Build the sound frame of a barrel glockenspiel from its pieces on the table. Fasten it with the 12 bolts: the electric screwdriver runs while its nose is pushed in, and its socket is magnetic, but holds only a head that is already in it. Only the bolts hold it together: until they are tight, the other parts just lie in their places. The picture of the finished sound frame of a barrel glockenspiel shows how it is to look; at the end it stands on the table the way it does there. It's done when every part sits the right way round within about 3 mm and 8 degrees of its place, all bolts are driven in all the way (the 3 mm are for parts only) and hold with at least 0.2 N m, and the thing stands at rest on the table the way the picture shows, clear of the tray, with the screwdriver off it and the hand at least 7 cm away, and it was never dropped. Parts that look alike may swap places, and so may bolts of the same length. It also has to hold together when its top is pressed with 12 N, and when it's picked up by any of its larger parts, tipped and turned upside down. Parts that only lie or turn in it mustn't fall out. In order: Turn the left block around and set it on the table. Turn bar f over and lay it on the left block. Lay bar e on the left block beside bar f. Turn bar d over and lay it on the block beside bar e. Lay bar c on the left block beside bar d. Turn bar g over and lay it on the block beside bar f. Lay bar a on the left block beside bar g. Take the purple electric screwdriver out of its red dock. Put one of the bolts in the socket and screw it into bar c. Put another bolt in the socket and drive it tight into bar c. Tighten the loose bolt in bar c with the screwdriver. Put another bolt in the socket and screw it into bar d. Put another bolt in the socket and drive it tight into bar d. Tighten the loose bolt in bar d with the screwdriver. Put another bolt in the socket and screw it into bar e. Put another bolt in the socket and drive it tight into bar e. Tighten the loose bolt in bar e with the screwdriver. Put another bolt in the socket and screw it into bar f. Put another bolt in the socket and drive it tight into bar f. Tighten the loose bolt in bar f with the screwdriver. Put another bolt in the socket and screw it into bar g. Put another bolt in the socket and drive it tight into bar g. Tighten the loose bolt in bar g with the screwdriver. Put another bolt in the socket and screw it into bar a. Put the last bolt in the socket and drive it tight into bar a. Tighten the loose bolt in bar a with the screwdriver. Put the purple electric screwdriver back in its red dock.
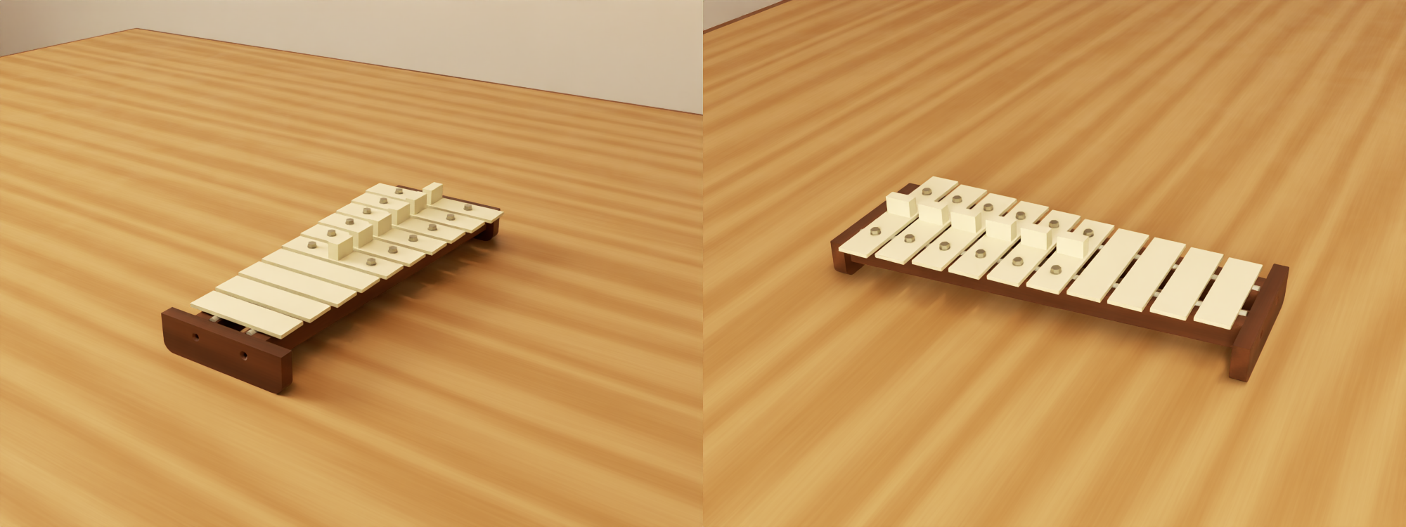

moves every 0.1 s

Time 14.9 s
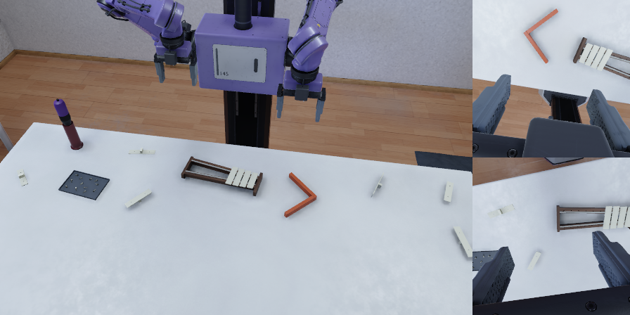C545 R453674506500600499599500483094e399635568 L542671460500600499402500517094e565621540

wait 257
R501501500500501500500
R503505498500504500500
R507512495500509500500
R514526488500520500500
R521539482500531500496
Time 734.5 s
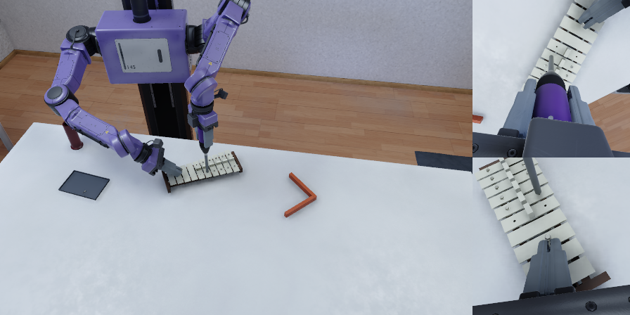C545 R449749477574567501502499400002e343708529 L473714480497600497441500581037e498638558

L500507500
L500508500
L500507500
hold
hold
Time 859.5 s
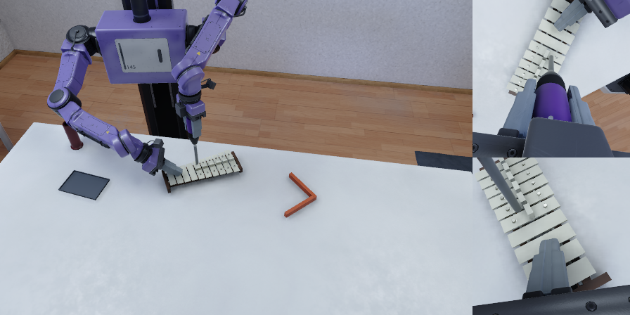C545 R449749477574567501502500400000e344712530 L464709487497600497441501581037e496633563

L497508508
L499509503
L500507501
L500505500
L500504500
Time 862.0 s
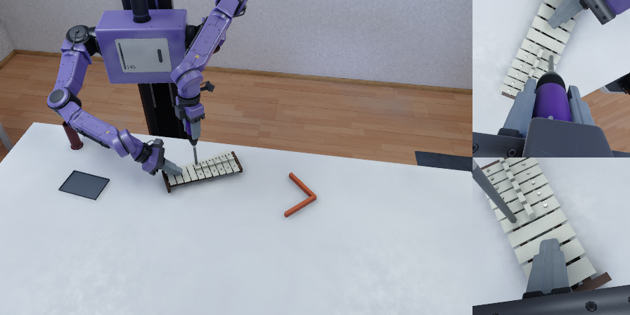C545 R449749477574567501502500400000e344712530 L463713489497600498441500581037e496633563

hold
hold
hold
hold
hold
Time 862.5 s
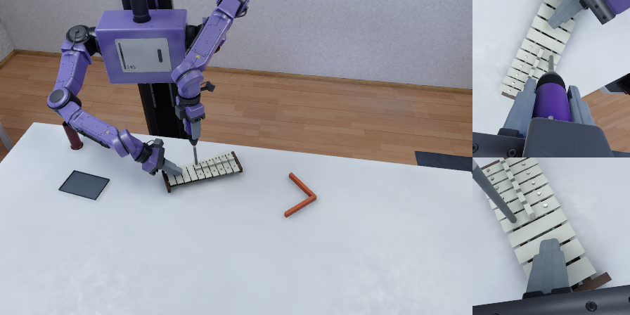C545 R449749477574567501502500400000e344712530 L463713489497600497441500581037e497634563

hold
hold
hold
hold
hold
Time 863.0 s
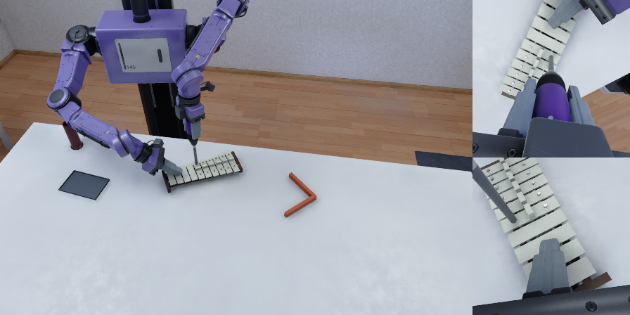C545 R449749477574567501502500400000e344712530 L463713489497600497441500581037e497634563

hold
hold
hold
hold
hold
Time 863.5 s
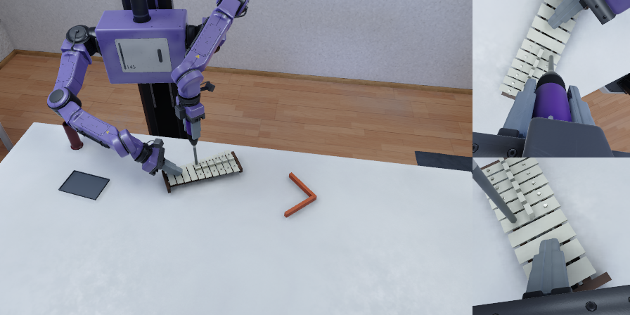C545 R449749477574567501502500400000e344712530 L463713489497600497441500581037e497634563

hold
hold
L500502500
L500504500
L500507500
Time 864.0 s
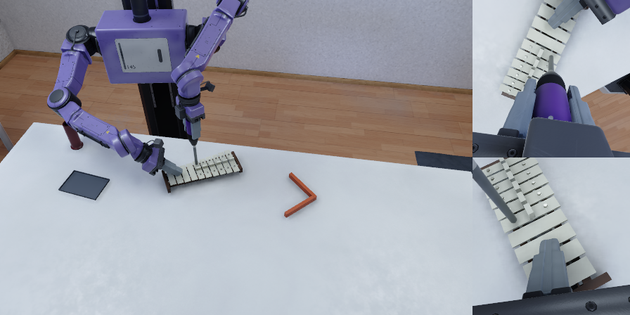C545 R449749477574567501501500400000e344712530 L463714489497600497441501581037e497634563

L500508499
L500508499
L501507499
hold
L501505500
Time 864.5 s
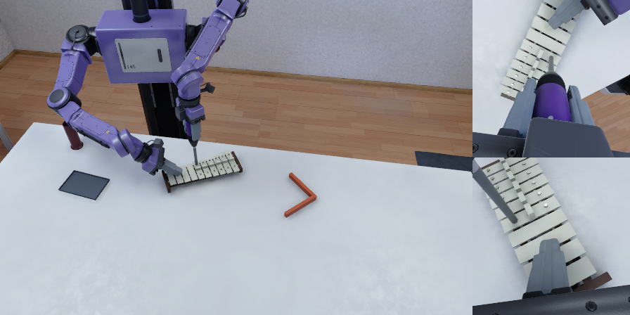C545 R449749478574567501502499400000e344712530 L463715489497600497441501581037e497634563

hold
hold
hold
hold
hold
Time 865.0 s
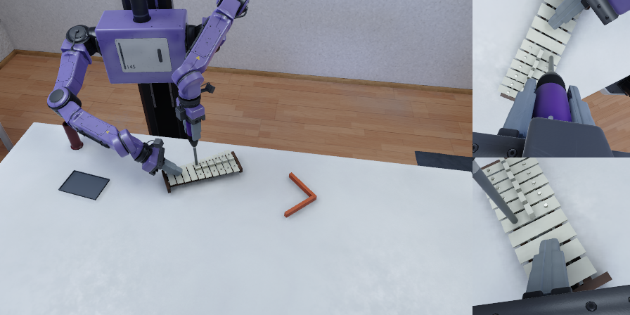C545 R449749478574567501502500400000e344712530 L463715489497600497441501581037e497634563

hold
hold
hold
hold
hold
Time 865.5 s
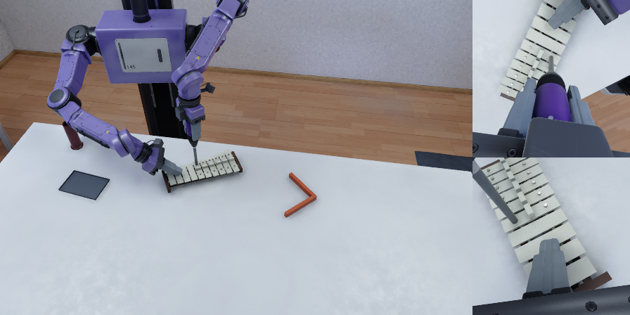C545 R449749478574567501502500400000e344712530 L463715489497600497441501581037e497634563

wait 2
L500503499
L500502499
L500500499
L500498499
hold
